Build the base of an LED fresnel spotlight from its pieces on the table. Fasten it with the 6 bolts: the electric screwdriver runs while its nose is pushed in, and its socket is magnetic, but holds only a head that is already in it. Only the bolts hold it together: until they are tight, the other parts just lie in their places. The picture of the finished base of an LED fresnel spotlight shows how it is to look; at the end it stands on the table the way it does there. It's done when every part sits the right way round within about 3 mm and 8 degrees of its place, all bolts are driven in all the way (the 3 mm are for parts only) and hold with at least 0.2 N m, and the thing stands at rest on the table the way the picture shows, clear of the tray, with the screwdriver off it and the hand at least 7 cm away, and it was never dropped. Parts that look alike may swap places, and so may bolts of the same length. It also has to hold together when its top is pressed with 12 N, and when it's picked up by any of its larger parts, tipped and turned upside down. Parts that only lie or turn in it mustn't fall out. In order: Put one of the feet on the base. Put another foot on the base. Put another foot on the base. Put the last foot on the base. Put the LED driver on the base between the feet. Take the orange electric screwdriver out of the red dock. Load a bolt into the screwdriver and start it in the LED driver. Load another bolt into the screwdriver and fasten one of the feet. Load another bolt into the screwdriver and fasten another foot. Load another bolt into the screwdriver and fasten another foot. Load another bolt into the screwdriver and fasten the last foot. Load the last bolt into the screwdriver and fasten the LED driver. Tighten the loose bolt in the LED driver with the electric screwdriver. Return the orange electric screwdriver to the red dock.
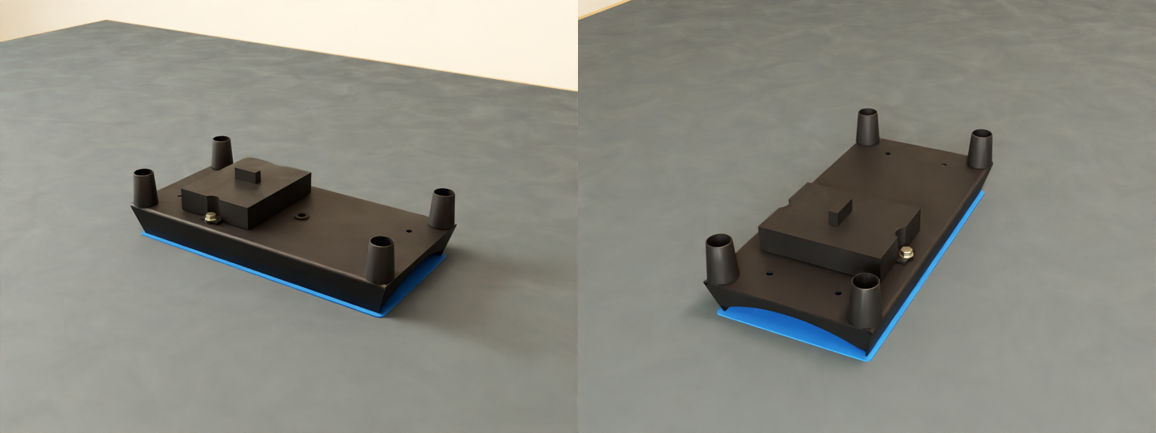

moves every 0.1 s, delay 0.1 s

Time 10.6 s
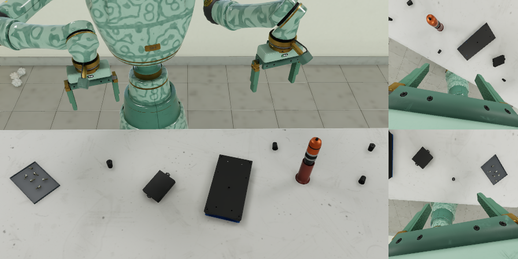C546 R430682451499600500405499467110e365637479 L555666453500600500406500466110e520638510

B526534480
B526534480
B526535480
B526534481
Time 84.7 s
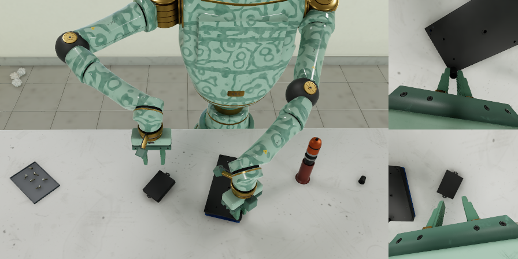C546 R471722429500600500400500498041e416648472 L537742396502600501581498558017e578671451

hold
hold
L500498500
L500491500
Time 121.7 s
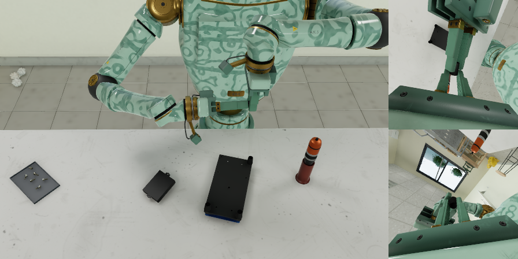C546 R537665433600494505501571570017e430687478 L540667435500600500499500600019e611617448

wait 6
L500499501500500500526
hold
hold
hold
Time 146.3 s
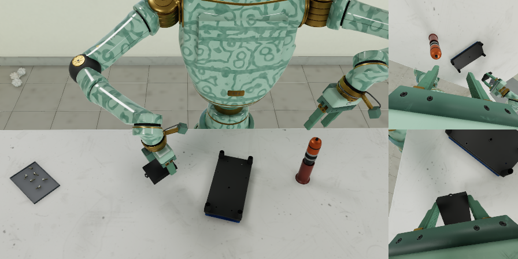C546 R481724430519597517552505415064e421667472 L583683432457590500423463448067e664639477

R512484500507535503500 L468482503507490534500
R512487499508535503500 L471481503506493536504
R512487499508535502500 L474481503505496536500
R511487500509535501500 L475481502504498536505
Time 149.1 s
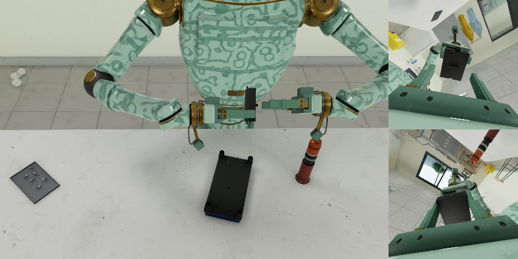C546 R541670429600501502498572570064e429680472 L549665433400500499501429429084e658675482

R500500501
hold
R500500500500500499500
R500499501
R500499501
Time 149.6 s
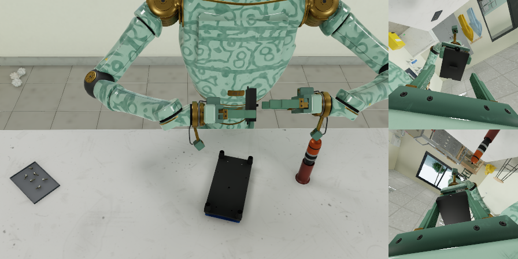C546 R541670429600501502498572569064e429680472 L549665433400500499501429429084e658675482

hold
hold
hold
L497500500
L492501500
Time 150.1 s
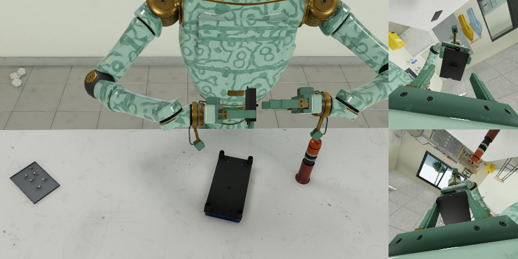C546 R541670429600501502498572569064e429681472 L549665433400500499501429429084e658675482

L487501500e491508493
L484501500
L485500500
L487499500499500499500
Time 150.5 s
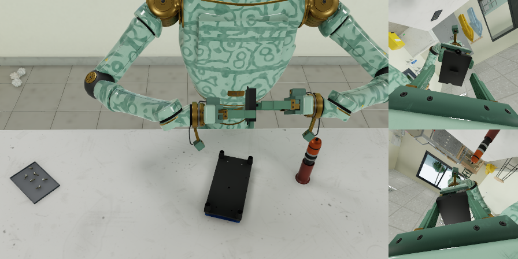C546 R541670429600501502498572569064e429681472 L544665433400500499501430429084e655677479

L488500500
L490500500
L493500500
hold
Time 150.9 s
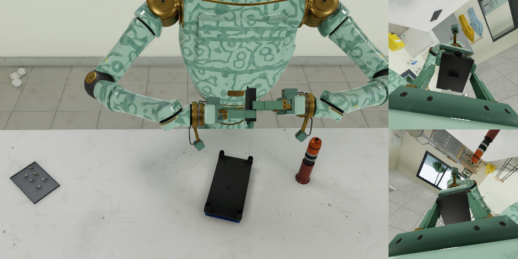C546 R541670429600501502498572569064e429681472 L538665432400500499500429430084e652677475

hold
L501499501500500500460
L500499501500500500460
L500500501500500500460
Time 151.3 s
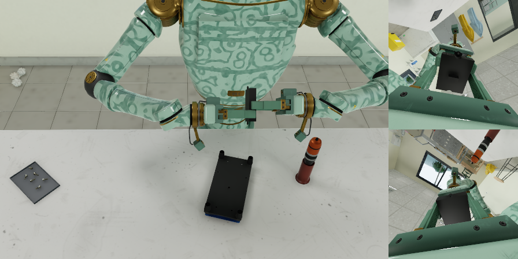C546 R541670429600501502498572569064e429681472 L538665432400501499500429430075e651677475

L500500501500500500490
L500500501500500500490
L500500501500500500490
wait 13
R500499500500500500518
hold
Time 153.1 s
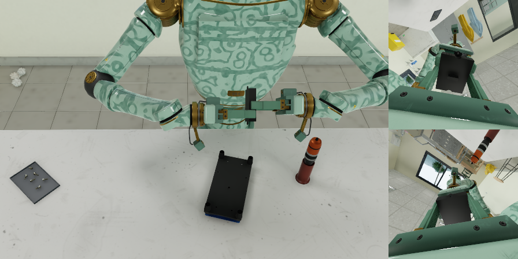C546 R541670429600501502498572569065e429681472 L538665432400500499500429430064e651677475

L500499500
hold
hold
R494500501 L506500501499500499500
R485500501 L514503501498500497500
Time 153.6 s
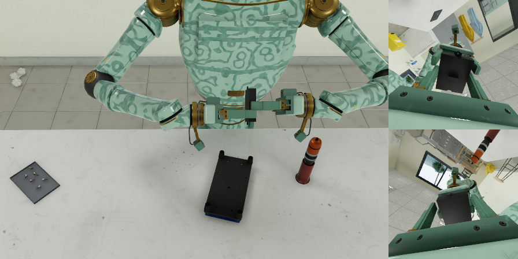C546 R541670429600501502498572569082e429681472 L538666432400501499500429430064e651677475

R475502501500500502503e487500514 L514512502495501488500
R467505501499500505494e484499518 L509522502491502477500
R464513501498500514500 L503528501488503470500e503464483
R464523501497499526496 L498530500488504468500
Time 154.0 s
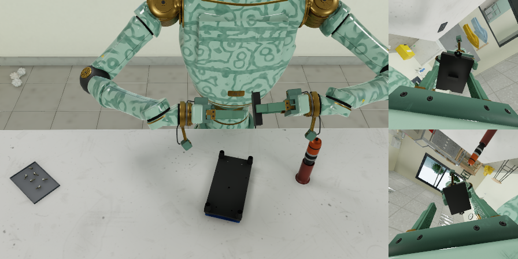C546 R530671429600504502496572569076e424680478 L543671433402519500486425435064e656670475

R467528500496498533500 L496529500488506468500
R471530499496498535495 L497528500488507468500
R472530500495498535500 L497528500487510470500
R471529500495496535494 L497527501486514472500
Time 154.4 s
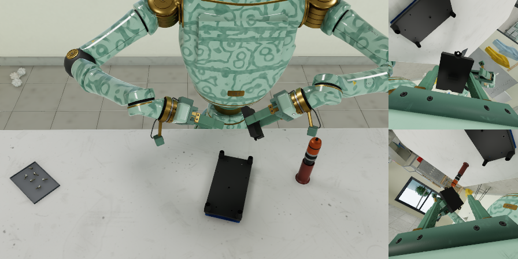C546 R516683429588548502463566565067e416665478 L541685433422563500445432452064e650656463

R467530501494494535500 L497525501486518474500
R464532501492491533493 L497523501486521477500
R462533502491486531500 L496522502487524481500
R460533502492482529493 L496521502488527484500
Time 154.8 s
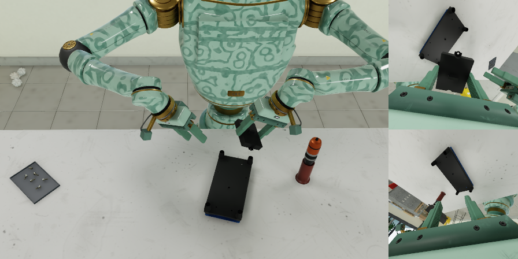C546 R501697429553585501428544554054e416656474 L539697433453588500413453485064e636648452

R459535502493479526500 L496520501489529486500
R458536501494477523495 L496519501490530488500
R462533502496477518500 L496517502491531490500
R468528502498479514500 L496516502492532491500
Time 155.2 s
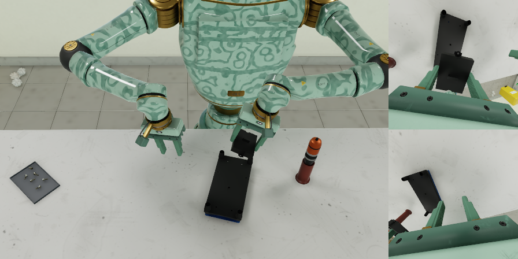C546 R483712429516599500404515525042e417656473 L537707434473596500409475531064e624648447

R477521502499484510500 L495515502493533493500
R486513501500489506500 L495515501494533494500
R493506500500494503500 L496514501495533495500
R498502500500498501503 L496514501496533495500
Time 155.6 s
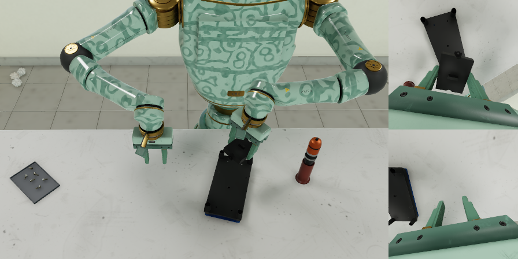C546 R472722429500600500400500500042e416659475 L535714435485599500434490574064e616652445

R500500501 L496514501496533495500
R501500501500500500495 L496515501496534495500
L496518502497534495500
R500499501 L496520501498533496500
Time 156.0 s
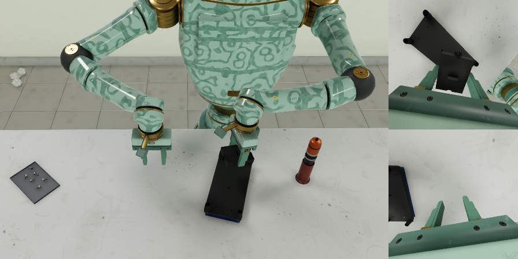C546 R472722429499600500400499498040e416659475 L534721436493600500480498598064e609657445

L497523500499528496500
L498526500499520497500
L499523500499511499500
L500516500500504500500
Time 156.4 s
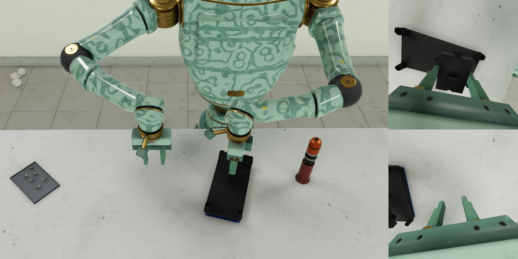C546 R471722429499600500400499498040e416659475 L533732436499600501522500598064e604664446

L500508501500501500500
hold
hold
hold
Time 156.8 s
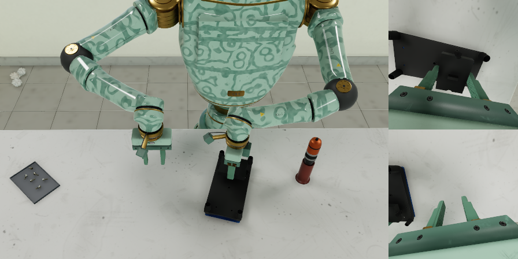C546 R471722429499600500400499498040e416659475 L533737436499600500525500597064e603667447

hold
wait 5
L500504500
L500510500
L500513500
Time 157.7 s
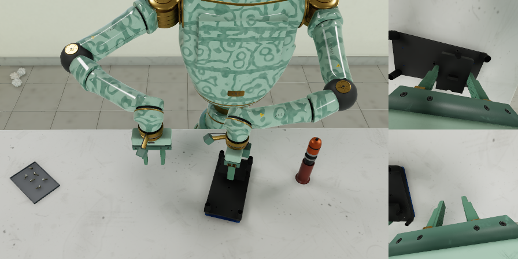C546 R471722429499600500400499498040e416659475 L533738436499600501525500597064e603668447

L500513501
L500510501
L500506501
hold
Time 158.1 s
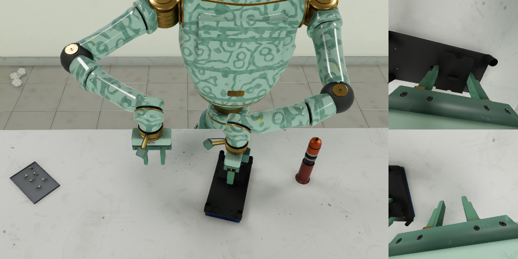C546 R471722429499600500400499498040e416659475 L533743436499600501525500597064e602671448

L500500500
hold
hold
hold
hold
hold
hold
hold
hold
L500501501
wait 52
L500501501500500500516
hold
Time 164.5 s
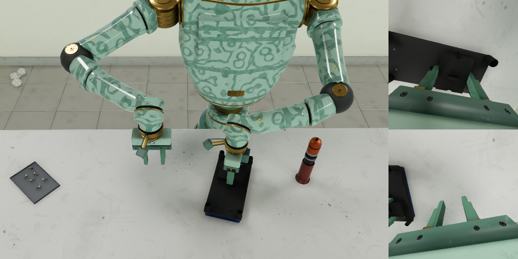C546 R471722429499600500400499498040e416659475 L533744436499600500525500597064e602672449

hold
hold
R498498501 L500495500
R492493501 L500487500
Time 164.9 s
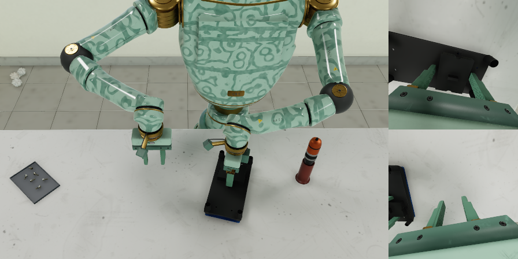C546 R471722429499600500400499498040e416659475 L533744436499600500525500597080e602672449

R484486503 L501478500500499500500
R477478506 L501472501500498500500
R471472507 L507468501500492500503
R467470507 L520466500500480499500
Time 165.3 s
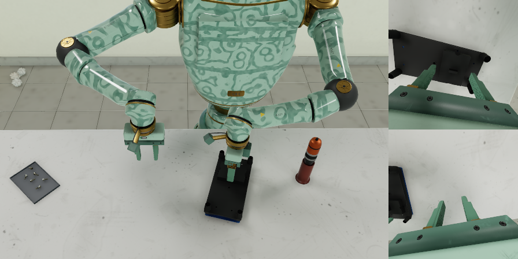C546 R465716431499600500400499498040e412655480 L533735436499600500524500597080e604667447

R466469507 L531465500501471500493
R467470508 L536466500501466500500
R469473507 L537466501501463499500
R473477506 L536466502501463499500
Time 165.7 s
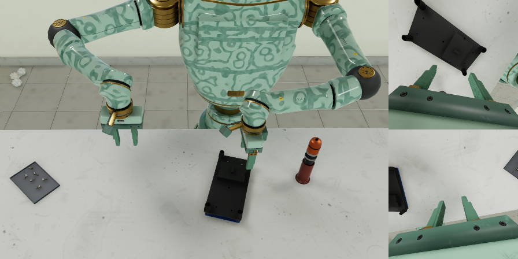C546 R450703434499600500400499498040e405648491 L544720436499600500484500599076e616654445

R478482505 L536466501501463500496e534470510
R484487504 L537468500501463500500
R491492503 L538470500501464499500
L540472501501466499500
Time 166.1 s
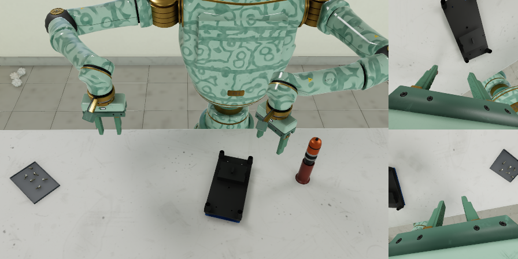C546 R440695436500600500400500498040e403644497 L559705436499600500434500575072e631640450

L541477501501471499500
L541486501501478499500
L540494500500485500503
L537502501500491500500
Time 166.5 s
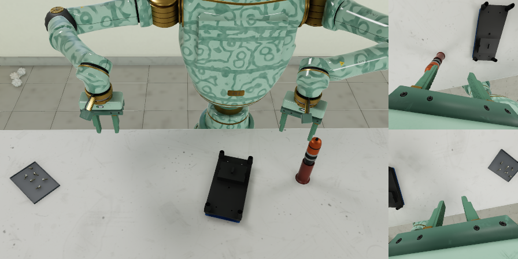C546 R439694436499600500400499498040e403644498 L577696436500600500408500540072e646631459

L532506501501496499495
L522506500
R499500500 L513504500
hold
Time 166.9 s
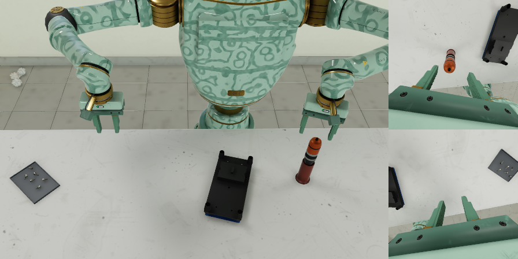C546 R440694436499600500400499498040e403644498 L590697436500600501405499533070e656633468

hold
hold
hold
hold
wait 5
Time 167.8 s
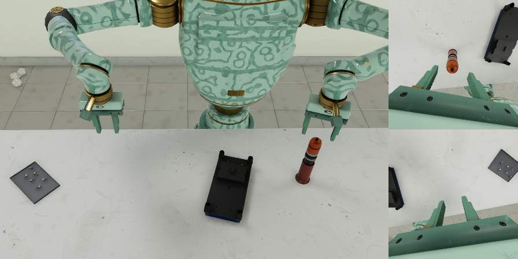C546 R439694436499600500400499498040e403644498 L591698436500600501405500533070e656633468

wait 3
L500501500500500500496
L500508501
L501516501500500500493
L502523501
L502528502499500500495
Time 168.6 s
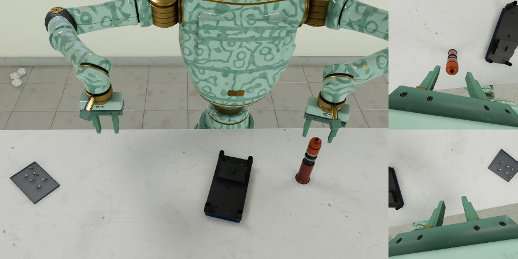C546 R439694436499600500400499498040e403644498 L591701436500600501406500533061e656635468

L502529502
R500499501 L501528501
L500524500
L500520500
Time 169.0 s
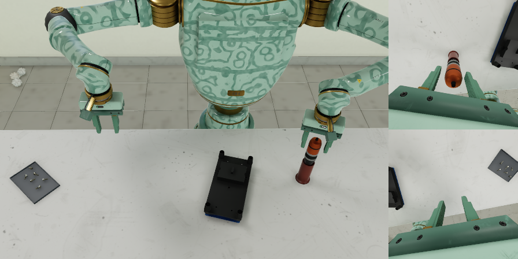C546 R439694436499600500400499498040e403644498 L592713436500600500405500533056e656642468

L500516501
L500512501
L500506501
L500501501
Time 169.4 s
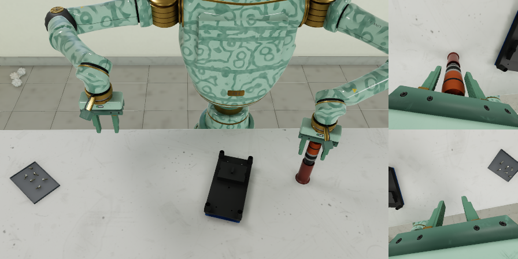C546 R439694436499600500400499498040e403644498 L592722436500600500405500533056e655647467

hold
L500500501500500500460
L500500500500500500460
L500499500500500500461
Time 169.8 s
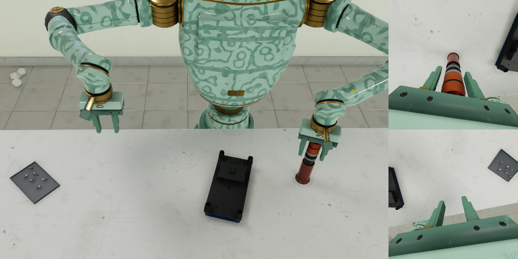C546 R439694436499600500400499498040e403644498 L592722437500600500405500533038e655647467

hold
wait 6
L500496500
L500490500
L501482500
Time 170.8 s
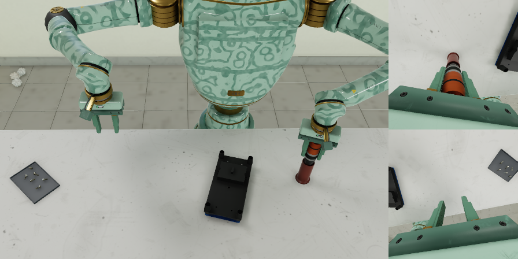C546 R439694436499600500400499498040e403644498 L592722436500600500405500533037e655647467

L501475501
L501469501
L500462500
L499456500
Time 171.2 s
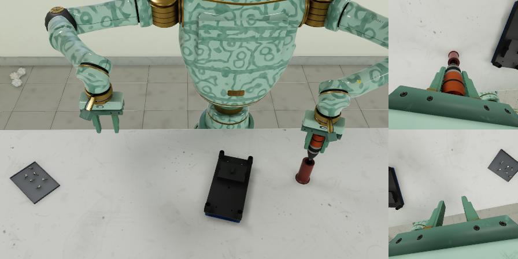C546 R439694436499600500400499498040e403644498 L592712437500600500405500533037e657641468

L498454501
L491458497
L478465488
L470475481
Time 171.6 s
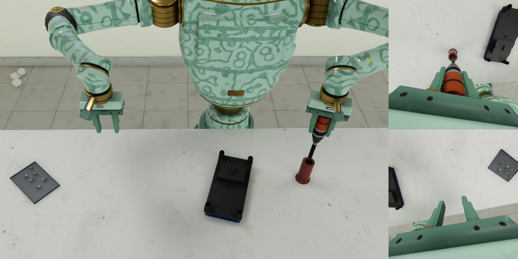C546 R439694436499600500400499498040e403644498 L591693436500600500406500533037e656631469

L469483480
L475488483
L483491488
L491494494
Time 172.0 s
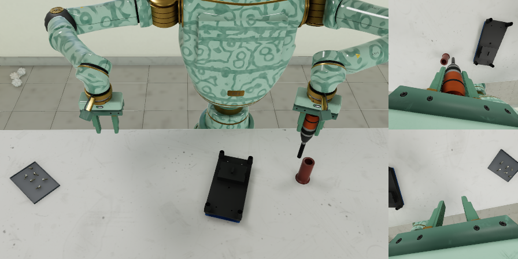C546 R439694436499600500400499498040e403644498 L578685428501600500406500533037e644625459

L496497498
hold
hold
hold
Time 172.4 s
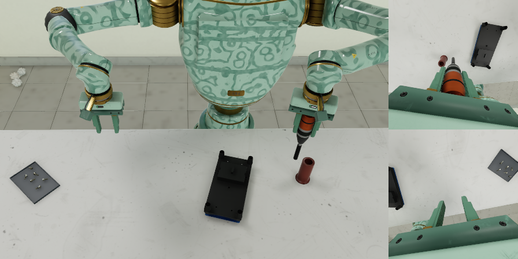C546 R439694436499600500400499498040e403644498 L576684426500600500406500533037e642624458

B500499500
B499493500
B498483500
B497473500
L497498501 B496464500
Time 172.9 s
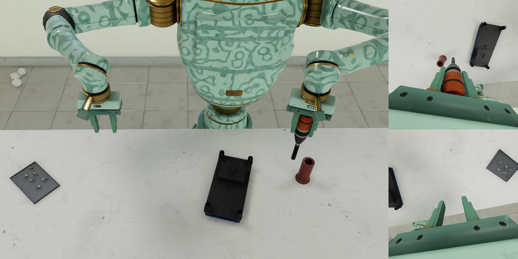C546 R437694436499600500400499498040e399644498 L573684426500600500406500533037e638624458

B496458501
B496456501
B496456500
B496458500
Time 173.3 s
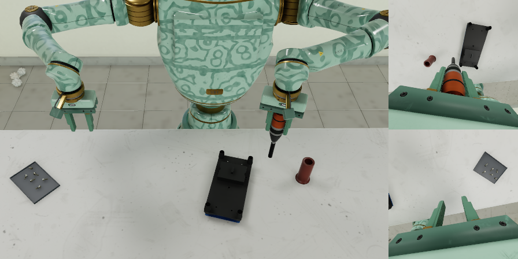C546 R418694438499600500400499498040e382644500 L555684428500600500405500533037e621624460

B496464500
B496471500
B498481500
B499491500
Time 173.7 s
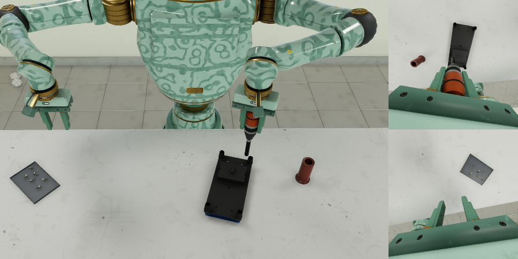C546 R402694439499600500400499498040e366644501 L538684430500600500405500533037e605624461

hold
hold
hold
hold
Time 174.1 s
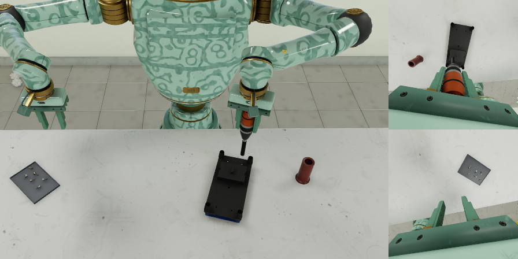C546 R400694440499600500400499498040e363644501 L537684430500600500405500533037e602624462

hold
hold
hold
hold
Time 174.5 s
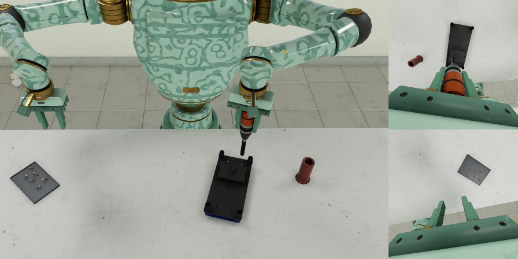C546 R400694440499600500400499498040e363644502 L536684430500600500405500533037e602624462

hold
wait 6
R498501500500500500503 L501496501500502500500
R492505498 L505490501500507500500
R485510495500500500489 L509482501500513500500
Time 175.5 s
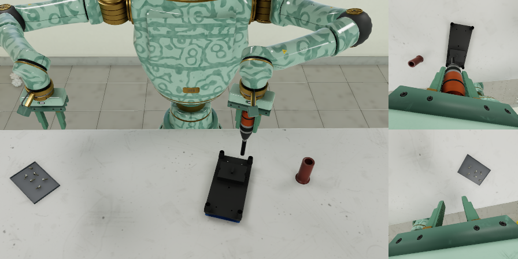C546 R400694439499600500400499498043e363644502 L537684430500600500406500534037e603624462

R477516491 L514475502500519500500
R471521488500500500493 L517471502500523500500
R468524486 L517472502500523500500
R468526485499500500494 L514476501500519499500
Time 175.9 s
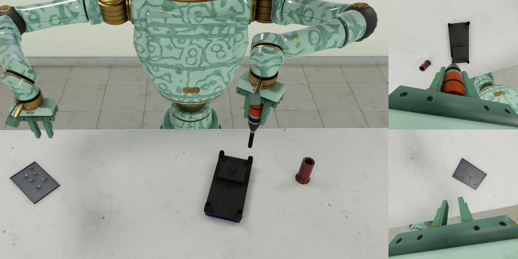C546 R390702435500600501400500498025e363646502 L543674431499600500418500558037e607622466

R468528485 L510482501500513499500
R470529486499500501496 L506489502500508500500
R475529488 L503494501
R481529491 L501497501
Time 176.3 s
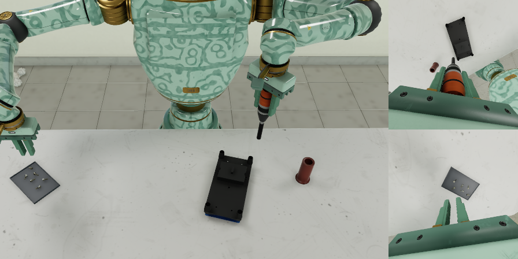C546 R376714429500600501400500498015e364649499 L547667431500600500433500574037e610620469

R487529494
R492525497
R497518499
R500510500499500500503
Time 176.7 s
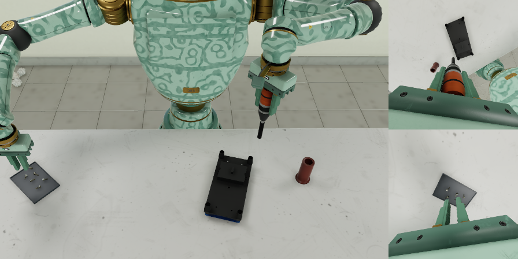C546 R370727426499600501400499498015e366654496 L548666431500600500433500574037e610620469

hold
R500501500499500500496
hold
hold
